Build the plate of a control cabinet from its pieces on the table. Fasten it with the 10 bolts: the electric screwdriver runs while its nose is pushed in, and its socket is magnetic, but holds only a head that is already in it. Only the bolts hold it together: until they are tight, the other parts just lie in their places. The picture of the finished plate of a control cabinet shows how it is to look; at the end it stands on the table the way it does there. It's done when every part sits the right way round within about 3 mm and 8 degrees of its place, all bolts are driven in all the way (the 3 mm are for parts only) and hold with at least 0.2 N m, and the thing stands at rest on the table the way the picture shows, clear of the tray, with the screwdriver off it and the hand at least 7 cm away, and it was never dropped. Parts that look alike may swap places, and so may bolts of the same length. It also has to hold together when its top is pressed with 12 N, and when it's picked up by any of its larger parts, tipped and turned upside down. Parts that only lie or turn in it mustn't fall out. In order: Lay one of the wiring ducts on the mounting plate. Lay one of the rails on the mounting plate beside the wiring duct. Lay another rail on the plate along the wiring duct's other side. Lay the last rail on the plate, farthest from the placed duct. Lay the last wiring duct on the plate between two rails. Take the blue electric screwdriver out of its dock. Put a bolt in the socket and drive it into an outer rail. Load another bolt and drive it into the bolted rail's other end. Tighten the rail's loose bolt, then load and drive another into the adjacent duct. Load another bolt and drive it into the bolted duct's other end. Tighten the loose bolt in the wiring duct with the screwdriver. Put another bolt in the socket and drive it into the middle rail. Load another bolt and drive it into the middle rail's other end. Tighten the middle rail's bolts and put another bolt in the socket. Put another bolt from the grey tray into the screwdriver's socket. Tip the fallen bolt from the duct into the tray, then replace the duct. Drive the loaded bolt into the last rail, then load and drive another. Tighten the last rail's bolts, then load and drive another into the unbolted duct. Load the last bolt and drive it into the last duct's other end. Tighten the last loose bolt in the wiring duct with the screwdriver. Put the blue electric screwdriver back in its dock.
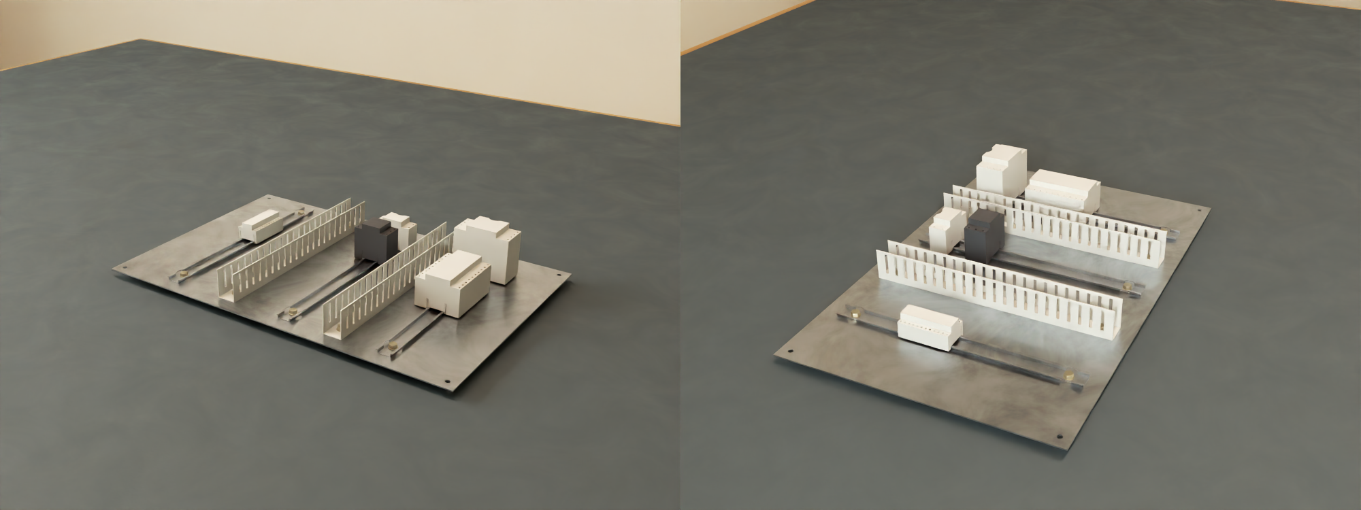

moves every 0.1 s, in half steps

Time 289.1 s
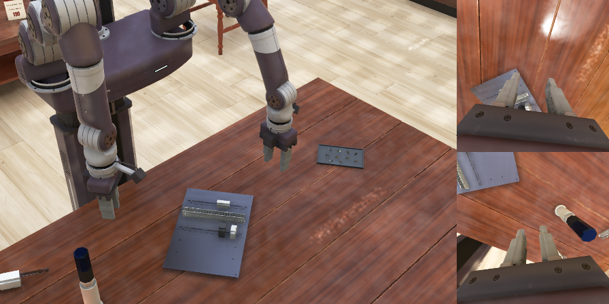C539 R432747493500600500485500401027e427620501 L535769563500600499572499430049e507652585

B500430501
B500433501
B501438500
B501443500
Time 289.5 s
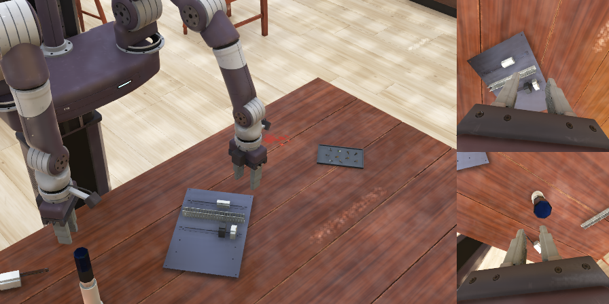C539 R409747471500600500485500401027e406620482 L512769542501600499572499430049e486652566

B500448500
B500453501
B500460501
B500467500
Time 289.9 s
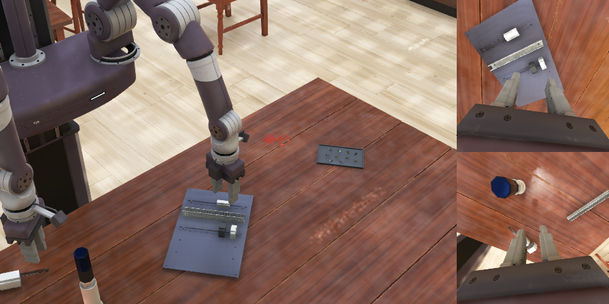C539 R395747459500600500485500401027e392620468 L498769529501600499572499430049e471652553

B500474500
B500481500
B500489500
hold
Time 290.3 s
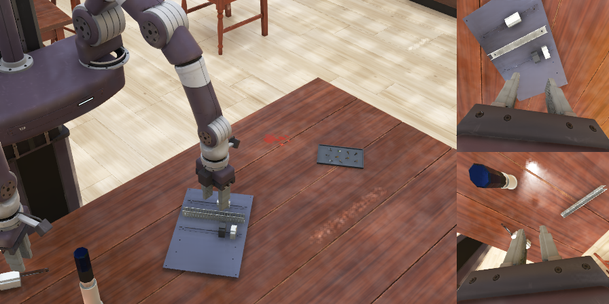C539 R390747454500600500485500401027e386620462 L493769524500600499572499430049e465652547

hold
hold
hold
hold
